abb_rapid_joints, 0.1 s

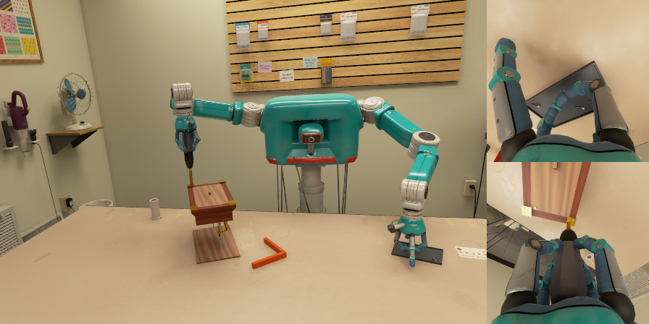R joints 72 90 -51 96 -77 104 -54, 421 -466 352, 0 0 -100, -18 -98 0, 25, tips 0 -19 122, 19 0 122, 0 19 123, -18 0 122. L joints 61 40 -65 57 -104 76 -73, 565 312 19, 0 0 -100, -18 -98 0, 0, tips 0 5 111, 88 0 115, 0 -6 111, -90 0 114. Torso joints 450. Base. Camera 1654 -11 643, -95 -19 -27, -17 98 -7
T_ROB_R: MoveAbsJ [72.1,90.2,-50.8,96.0,-77.0,104.3,-53.8], vmax, fine, tool0;
T_ROB_R: g_MoveTo 24.9;
T_ROB_R: Set_thumb [0.0,-19.3,122.2];
T_ROB_R: Set_index [19.1,0.0,122.1];
T_ROB_R: Set_middle [0.0,19.0,123.0];
T_ROB_R: Set_ring [-17.8,0.0,122.2];
T_ROB_L: MoveAbsJ [60.7,39.9,-65.1,56.5,-104.1,76.1,-73.4], vmax, fine, tool0;
T_ROB_L: g_MoveTo 0.0;
T_ROB_L: Set_thumb [0.0,4.6,111.3];
T_ROB_L: Set_index [87.8,0.0,114.9];
T_ROB_L: Set_middle [0.0,-6.2,111.3];
T_ROB_L: Set_ring [-90.0,0.0,113.9];
Set_torso [450.2];
Set_base [0.0,0.0,0.0];

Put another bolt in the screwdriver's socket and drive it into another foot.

T_ROB_R: MoveAbsJ [72.1,90.1,-50.9,95.8,-76.9,104.4,-54.0], vmax, fine, tool0;
T_ROB_R: g_MoveTo 10.1;
T_ROB_R: Set_thumb [1.0,4.6,107.3];
T_ROB_R: Set_index [-13.9,-2.0,99.1];
T_ROB_R: Set_middle [4.0,-16.0,99.0];
T_ROB_R: Set_ring [11.3,-3.0,103.2];
T_ROB_L: MoveAbsJ [60.9,40.7,-65.0,57.7,-104.0,76.7,-72.8], vmax, fine, tool0;
T_ROB_L: Set_thumb [0.0,2.9,110.1];
T_ROB_L: Set_index [88.7,0.0,114.3];
T_ROB_L: Set_middle [0.0,-3.1,109.4];
T_ROB_L: Set_ring [-90.8,0.0,112.3];
